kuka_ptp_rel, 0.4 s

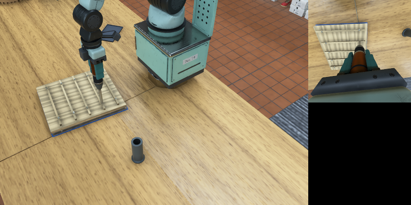R joints -9 23 -2 132 3 23 4, 349 17 201, 3 1 -100, -1 100 1, 35. Camera 645 818 912, -39 -57 -73, -82 57 -1

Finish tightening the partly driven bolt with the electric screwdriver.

PTP_REL {A1 0.03, A2 0.38, A3 0.04, A4 -0.01, A5 0.03, A6 -0.37, A7 -0.02}
GRIP(0.2)
